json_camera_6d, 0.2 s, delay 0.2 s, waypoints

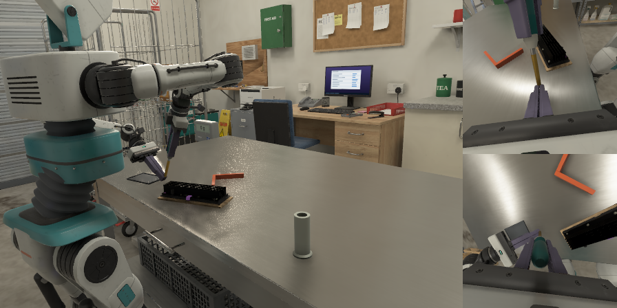R -239 -12 1397, -27 84 47, 32 54 -78, 30. L -283 94 1466, 63 72 -27, -60 23 -76, 1. Base. Camera 472, -6 -97 -25
{"right": {"position": [-0.239, -0.012, 1.397], "rotation": [0.906, 0.061, 0.420, 0.324, 0.539, -0.777], "gripper": 0.030}, "left": {"position": [-0.283, 0.094, 1.466], "rotation": [0.490, -0.648, -0.583, -0.601, 0.234, -0.765], "gripper": 0.001}, "base": [0.000, 0.000, 0.000]}

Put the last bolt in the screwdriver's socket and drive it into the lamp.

{"right": {"position": [-0.240, -0.012, 1.397], "rotation": [0.950, 0.163, 0.265, 0.149, 0.509, -0.848], "gripper": 0.000}, "left": {"position": [-0.282, 0.094, 1.466], "rotation": [0.491, -0.653, -0.577, -0.599, 0.228, -0.768], "gripper": 0.000}, "base": [0.000, 0.000, 0.000]}
